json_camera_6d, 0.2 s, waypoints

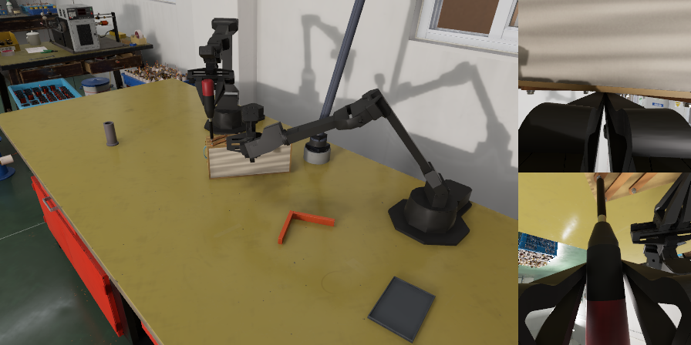R -159 -226 1177, -4 93 -35, 100 2 -5, 36. L -32 -109 1239, -7 -21 98, -100 3 -6, 0. Camera 664, 1 -86 -50
{"right": {"position": [-0.159, -0.226, 1.177], "rotation": [0.039, 0.356, 0.934, 0.999, 0.022, -0.050], "gripper": 0.036}, "left": {"position": [-0.032, -0.109, 1.239], "rotation": [0.021, 0.978, 0.207, -0.998, 0.035, -0.061], "gripper": 0.000}}

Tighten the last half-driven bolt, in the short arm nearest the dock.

{"right": {"position": [-0.159, -0.226, 1.177], "rotation": [0.039, 0.356, 0.934, 0.999, 0.022, -0.050], "gripper": 0.025}, "left": {"position": [-0.032, -0.109, 1.239], "rotation": [0.022, 0.978, 0.207, -0.997, 0.035, -0.062], "gripper": 0.000}}
